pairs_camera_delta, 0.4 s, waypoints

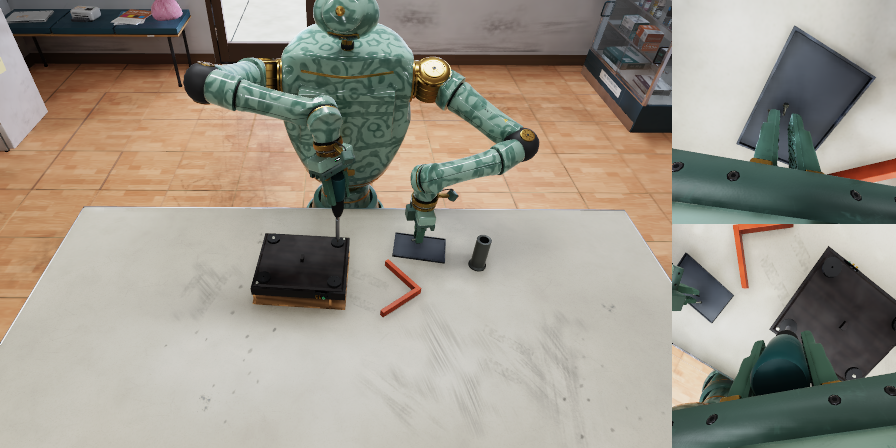R 6 -69 1190, 18 83 53, -72 47 -51, 37. L 237 36 1375, 0 73 68, 8 68 -73, 11. Base. Camera 991, 0 -74 -68

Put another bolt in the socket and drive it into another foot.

R: position x=+2 y=+1 z=+1 grip=-10 | L: position x=+0 y=-1 z=-1 | base forward=+0 left=-1 turn_left=+0.0
